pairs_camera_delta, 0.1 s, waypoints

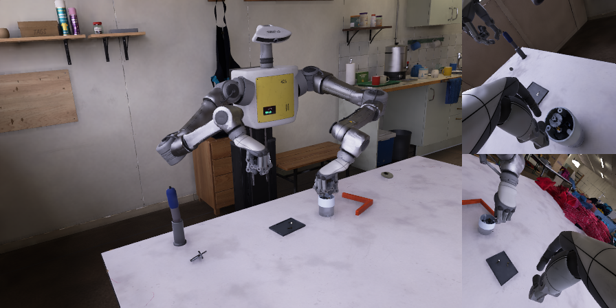R 96 71 1260, 7 95 29, 84 10 -53, 1, tips 18 38 122, 19 64 123, 7 47 80, -11 43 72. L 366 156 1361, 7 95 30, 97 -13 19, 2, tips 17 -37 122, 19 -64 124, 7 -47 80, -11 -44 71. Base. Camera 1427, -7 -95 -29

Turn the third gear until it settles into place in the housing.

R: position x=+0 y=+0 z=+0 grip=+1 thumb thumb_x=+0 thumb_y=+0 thumb_z=+0 index index_x=+0 index_y=+0 index_z=+0 middle middle_x=+0 middle_y=+0 middle_z=-1 ring ring_x=+0 ring_y=+0 ring_z=+0 | L: position x=+0 y=-1 z=+2 rotation rx=-0.2 ry=-2.6 rz=-0.8 grip=+1 thumb thumb_x=-1 thumb_y=+1 thumb_z=+0 index index_x=+0 index_y=+0 index_z=+0 middle middle_x=+0 middle_y=+0 middle_z=+0 ring ring_x=+0 ring_y=+0 ring_z=-1 | base forward=+0 left=+0 turn_left=+0.0
